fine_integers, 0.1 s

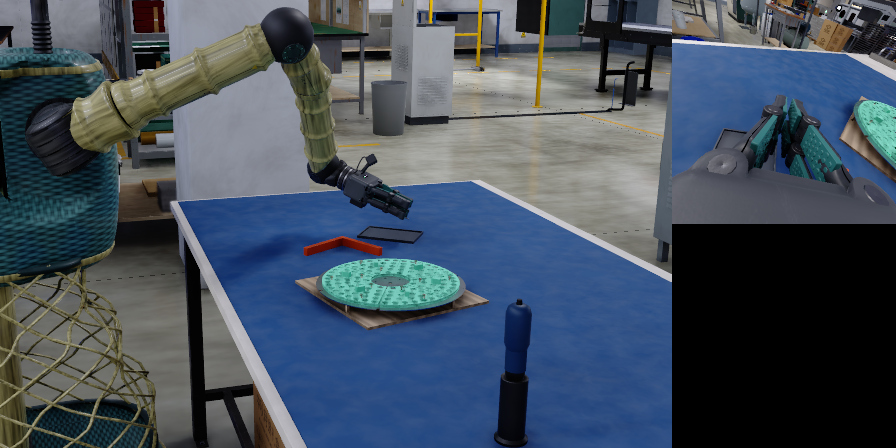R 853 -246 89, 65 -68 -34, -72 -69 0, 6. Base. Camera -29 -2162 646, 33 90 -27, 94 -35 0
85284,-24584,8905,20812,-8844,14532,589,0,0,0

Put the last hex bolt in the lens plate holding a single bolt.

84494,-27622,10207,22197,-9473,12930,0,1,15,1
